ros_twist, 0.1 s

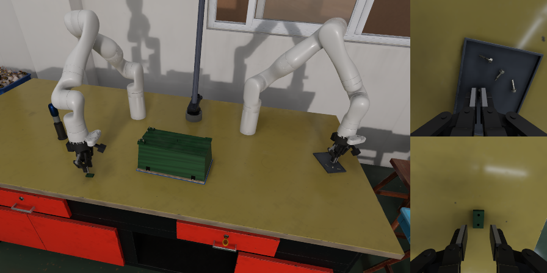R 592 -337 63, 0 0 -100, 99 13 0, 30. L 250 761 35, 0 1 -100, 50 -86 0, 4. Camera 1310 262 809, -81 -11 -58, -17 98 5

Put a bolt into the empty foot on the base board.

right_twist: {linear: {x: 0.000, y: 0.000, z: 0.000}, angular: {x: 0.00, y: 0.00, z: 0.00}}
right_gripper: {position: 0.030}
left_twist: {linear: {x: 0.002, y: -0.001, z: 0.018}, angular: {x: 0.00, y: 0.00, z: 0.00}}
left_gripper: {position: 0.013}
